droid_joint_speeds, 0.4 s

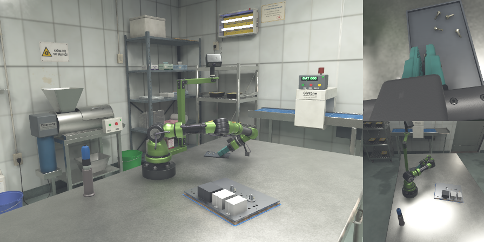R joints -33 84 67 65 -64 116 -154, 95 419 782, -73 -31 -60, -39 92 0, 10. Camera 948 -901 1259, -65 74 -18, 75 66 -2

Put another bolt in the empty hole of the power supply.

[0.00, -0.01, 0.00, 0.00, 0.00, 0.02, -0.01, 1.00]
